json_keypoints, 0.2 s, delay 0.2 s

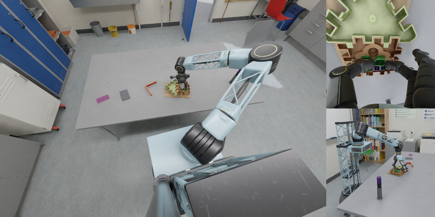R 649 -186 47, 7 -22 -97, 94 -32 14, 22, tips 0 -26 158, 30 94 176, 0 20 160, -30 94 177. Base. Camera 3 186 878, 47 -13 -88, -26 -96 0
{"arm": {"points": [640.8, -159.8, 163.8, 629.6, -179.5, 44.1, 669.3, -193.0, 50.1], "thumb": [0.0, -25.5, 158.0], "index": [30.3, 94.2, 176.1], "middle": [0.0, 20.1, 160.3], "ring": [-30.3, 94.2, 176.6]}, "base": [0.0, 0.0, 0.000]}

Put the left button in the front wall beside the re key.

{"arm": {"points": [651.9, -163.0, 161.4, 637.7, -182.6, 43.1, 663.6, -191.4, 44.6], "thumb": [0.0, -22.2, 156.3], "index": [30.3, 94.9, 176.2], "middle": [0.0, 14.6, 157.9], "ring": [-30.3, 94.1, 176.7]}}
